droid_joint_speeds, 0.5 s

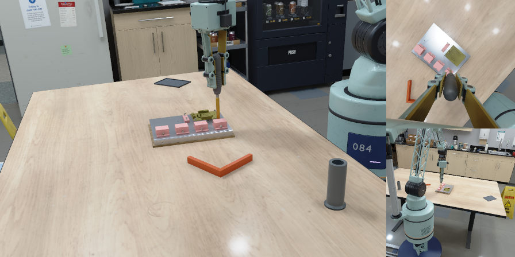R joints 61 16 130 0 34 -129, 280 -459 181, 0 0 -100, -93 37 0, 31. Torso joints 5. Base. Camera 1488 57 550, -83 -42 -38, -43 90 -6

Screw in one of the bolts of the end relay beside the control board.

[0.00, 0.01, 0.01, 0.00, -0.02, 0.00, 1.00, 0.000, 0.000, 0.000, 0.000]
